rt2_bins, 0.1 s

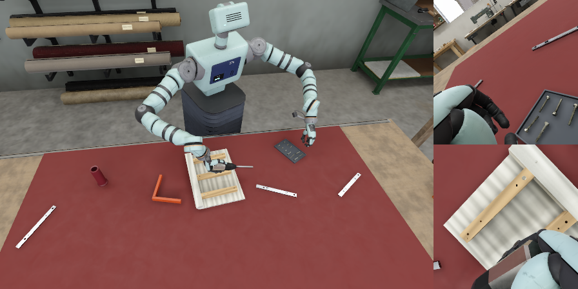R 561 -298 113, 35 86 -38, -8 -38 -92, 27, tips 12 19 104, 18 58 105, 3 58 105. L 634 172 54, 2 -22 -98, -95 30 -9, 3, tips 15 -28 91, 15 -50 92, 6 -37 62. Base. Camera 1072 -676 981, -55 37 -75, 54 84 1

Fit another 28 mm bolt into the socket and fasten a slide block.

0 128 128 128 128 128 128 217 128 128 128 128 128 128 128 128 128 128 125 124 128 128 129 245 128 128 128 128 128 128 128 128 128 128 128 128
